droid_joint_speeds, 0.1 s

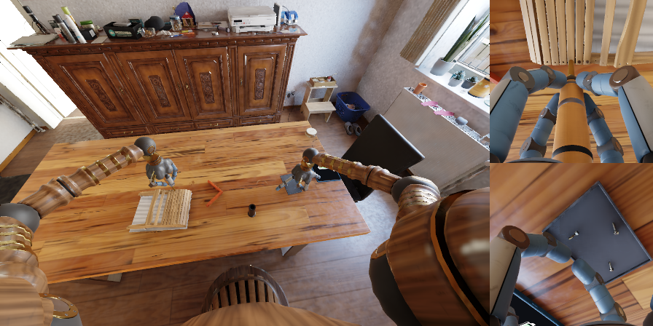R joints 64 62 -113 81 63 -66 20, 627 -432 34, 0 -1 -100, 99 16 0, 9, tips 0 -14 163, 146 0 158, 0 14 163, -145 0 159. L joints 58 67 -103 93 66 -79 -11, 674 334 174, 1 0 -100, -63 77 0, 24, tips 0 22 179, 22 0 178, 0 -22 179, -22 0 179. Torso joints 513. Base. Camera 111 -11 990, 61 -9 -79, -14 -99 0

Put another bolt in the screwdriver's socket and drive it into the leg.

[-0.03, -0.01, 0.01, -0.04, 0.01, 0.00, -0.01, 0.95, 0.000, 0.000, 0.000, 0.000, 0.000, 0.000, 0.000, 0.000, 0.000, 0.000, 0.000, 0.000, -0.04, -0.05, -0.01, -0.11, -0.02, 0.05, -0.05, 0.96, 0.000, 0.000, 0.000, 0.000, 0.000, 0.000, 0.000, 0.000, 0.000, 0.000, 0.000, 0.000, -0.001, 0.000, 0.000, 0.00]
